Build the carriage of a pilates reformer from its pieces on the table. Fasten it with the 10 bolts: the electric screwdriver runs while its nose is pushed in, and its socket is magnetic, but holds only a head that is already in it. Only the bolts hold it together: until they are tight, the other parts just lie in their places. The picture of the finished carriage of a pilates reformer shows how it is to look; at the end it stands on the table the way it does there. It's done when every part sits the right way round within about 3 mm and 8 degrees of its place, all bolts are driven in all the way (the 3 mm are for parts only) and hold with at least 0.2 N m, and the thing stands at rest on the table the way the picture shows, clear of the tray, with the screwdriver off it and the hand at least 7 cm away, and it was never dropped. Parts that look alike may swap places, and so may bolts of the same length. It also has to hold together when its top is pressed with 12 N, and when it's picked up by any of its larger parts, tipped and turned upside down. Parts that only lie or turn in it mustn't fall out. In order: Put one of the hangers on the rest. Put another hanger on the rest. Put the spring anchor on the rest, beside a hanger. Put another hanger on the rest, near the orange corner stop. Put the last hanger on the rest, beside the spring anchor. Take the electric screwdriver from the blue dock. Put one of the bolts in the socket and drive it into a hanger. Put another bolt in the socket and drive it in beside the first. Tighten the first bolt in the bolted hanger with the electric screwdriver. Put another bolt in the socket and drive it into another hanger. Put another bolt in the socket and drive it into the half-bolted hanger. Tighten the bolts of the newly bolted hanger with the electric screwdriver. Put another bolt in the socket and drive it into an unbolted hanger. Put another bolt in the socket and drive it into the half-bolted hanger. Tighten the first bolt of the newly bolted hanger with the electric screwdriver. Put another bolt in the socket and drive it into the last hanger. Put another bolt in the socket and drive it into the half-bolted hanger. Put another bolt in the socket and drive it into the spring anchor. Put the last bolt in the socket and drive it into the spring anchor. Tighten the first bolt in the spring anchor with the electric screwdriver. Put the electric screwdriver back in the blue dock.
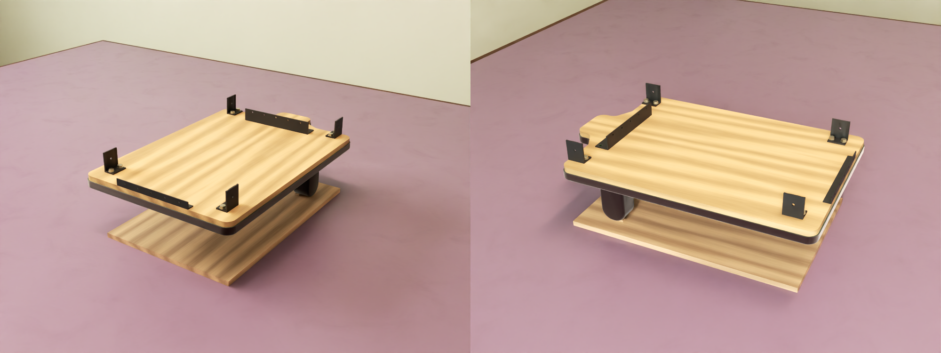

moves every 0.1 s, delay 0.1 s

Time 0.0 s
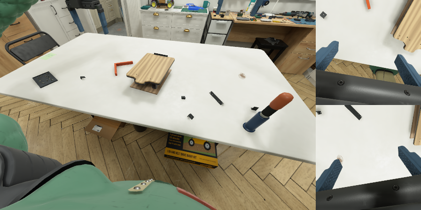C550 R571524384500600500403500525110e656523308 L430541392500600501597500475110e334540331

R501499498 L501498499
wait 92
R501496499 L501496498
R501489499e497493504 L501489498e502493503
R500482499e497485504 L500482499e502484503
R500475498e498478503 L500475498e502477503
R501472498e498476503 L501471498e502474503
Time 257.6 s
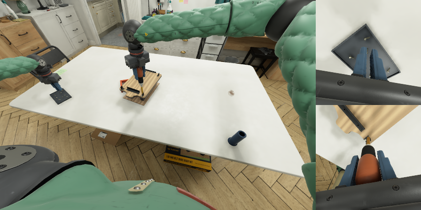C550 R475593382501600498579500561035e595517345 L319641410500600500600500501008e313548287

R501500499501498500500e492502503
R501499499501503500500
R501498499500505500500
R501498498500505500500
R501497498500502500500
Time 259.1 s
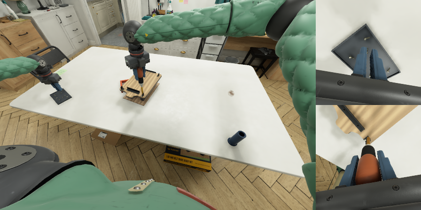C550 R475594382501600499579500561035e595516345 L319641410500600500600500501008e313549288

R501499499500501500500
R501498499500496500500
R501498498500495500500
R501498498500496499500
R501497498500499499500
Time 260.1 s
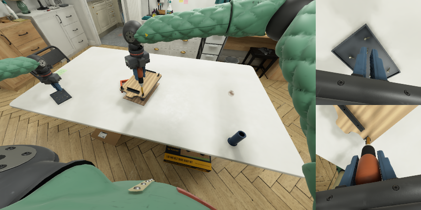C550 R475593382501600499579500561035e595516345 L319641410500600500600500501008e313549288

R501498499499500499500
hold
R501499498
R501501498
R501502499
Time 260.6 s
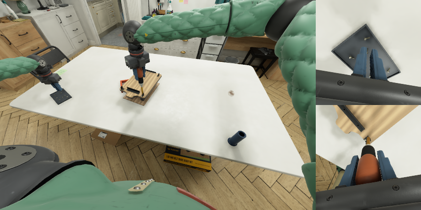C550 R475594382502600498579500561035e594517345 L319641410500600500600500501008e313549288

hold
hold
hold
hold
hold
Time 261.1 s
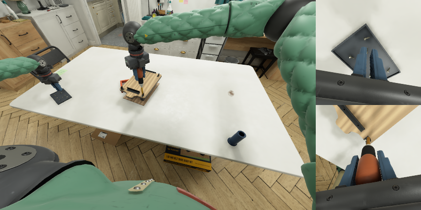C550 R475594382502600498579500561035e594517345 L319641410500600500600500501008e313549288

hold
hold
hold
hold
hold
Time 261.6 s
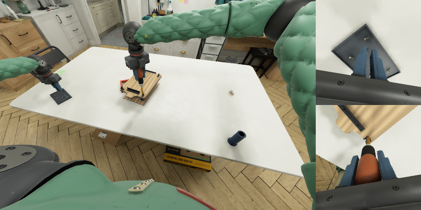C550 R475594382502600498579500561035e594517345 L319641410500600500600500501008e313549288

hold
hold
hold
hold
hold
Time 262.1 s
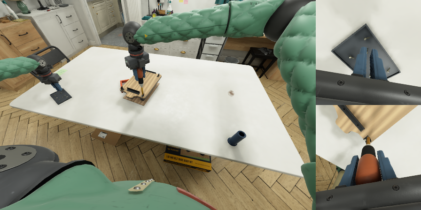C550 R475594382502600498579500561035e594517345 L319641410500600500600500501008e313549288

hold
hold
hold
hold
hold
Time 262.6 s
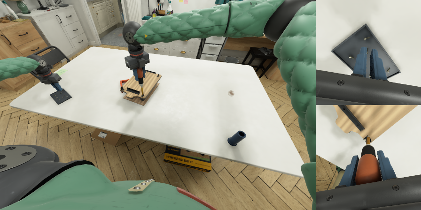C550 R475594382502600498579500561035e594517345 L319641410500600500600500501008e313549288

hold
hold
hold
hold
hold
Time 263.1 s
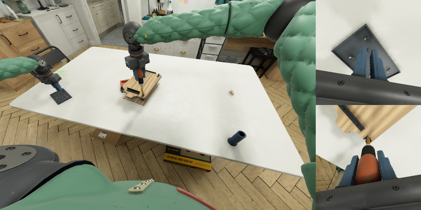C550 R475594382502600498579500561035e594517345 L319641410500600500600500501008e313549288

hold
hold
hold
hold
hold
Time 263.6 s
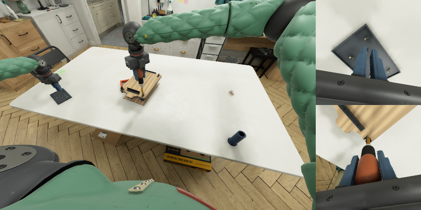C550 R475594382502600498579500561035e594517345 L319641410500600500600500501008e313549288

hold
hold
hold
hold
hold
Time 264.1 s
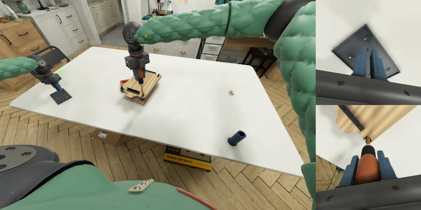C550 R475594382502600498579500561035e594517345 L319641410500600500600500501008e313549288

hold
hold
hold
hold
hold
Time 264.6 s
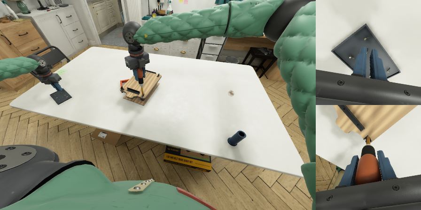C550 R475594382502600498579500561035e594517345 L319641410500600500600500501008e313549288

hold
hold
hold
hold
hold
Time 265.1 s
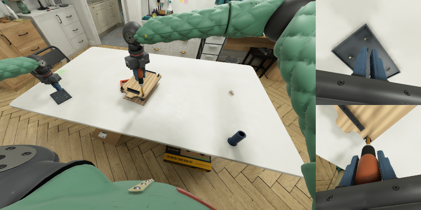C550 R475594382502600498579500561035e594517345 L319641410500600500600500501008e313549288

hold
hold
hold
hold
hold
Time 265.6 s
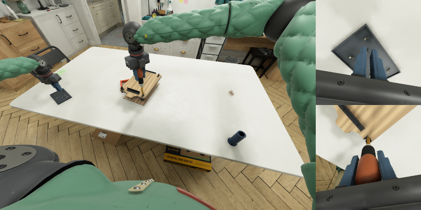C550 R475594382502600498579500561035e594517345 L319641410500600500600500501008e313549288

hold
hold
hold
hold
hold
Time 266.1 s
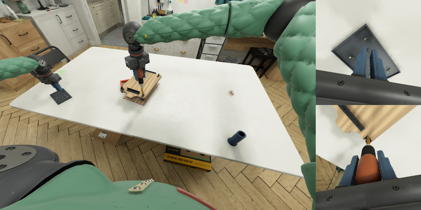C550 R475594382502600498579500561035e594517345 L319641410500600500600500501008e313549288

hold
hold
hold
hold
hold
